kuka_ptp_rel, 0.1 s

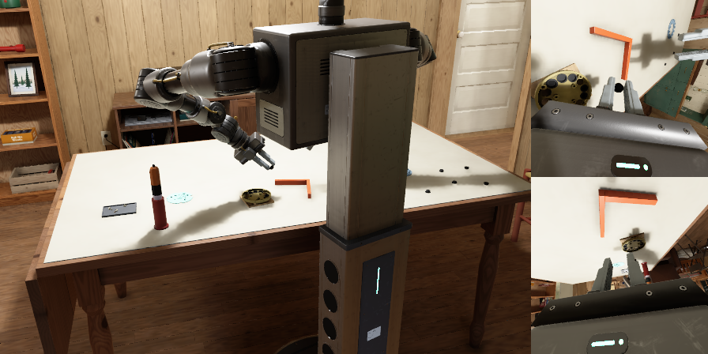R joints 76 56 -107 119 -30 -5 63, 431 -188 923, 13 63 -77, -98 20 0, 26. L joints 77 18 -117 93 -22 12 -51, 439 -31 880, -21 -69 -70, -49 -55 68, 17. Torso joints 814. Base. Camera -957 744 1509, 81 -44 -39, -49 -87 -3

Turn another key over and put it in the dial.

R: PTP_REL {A1 3.23, A2 -4.30, A3 -2.12, A4 0.01, A5 -6.03, A6 -1.82, A7 3.20}
L: PTP_REL {A1 1.87, A2 -2.21, A3 -2.38, A4 1.41, A5 -3.20, A6 -3.84, A7 -0.91}
L: GRIP(11.3)
SET_torso({t1 2.5})
